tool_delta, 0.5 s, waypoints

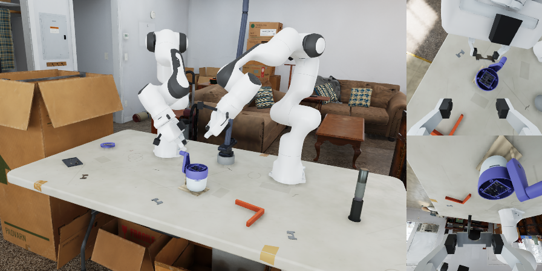R -72 420 1294, 61 78 -14, 13 7 99, 49. L 33 351 1248, -59 79 14, 5 -13 99, 62. Camera 662, 1 28 96, 100 -4 0

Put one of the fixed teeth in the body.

R457475507501487513491 L506501532499515524500
